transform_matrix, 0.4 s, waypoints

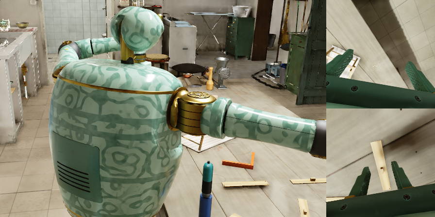R 355 -715 848, 0 0 -100, -86 -50 0, 45. L 495 278 1057, 0 0 -100, 0 100 0, 110. Base. Camera -713 -654 1507, 79 52 -34, 56 -83 2
right matrix: 0.502 -0.865 -0.003 0.355 -0.865 -0.502 0.004 -0.715 -0.005 0.001 -1.000 0.848; gripper: 0.045
left matrix: -1.000 -0.004 0.001 0.495 -0.004 1.000 -0.001 0.278 -0.001 -0.001 -1.000 1.057; gripper: 0.110
base: 0.000 0.000 0.000

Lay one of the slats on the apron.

right matrix: 0.502 -0.865 -0.004 0.344 -0.865 -0.502 0.004 -0.693 -0.005 0.001 -1.000 0.825; gripper: 0.029
left matrix: -1.000 -0.004 0.002 0.495 -0.004 1.000 -0.002 0.279 -0.002 -0.002 -1.000 1.057
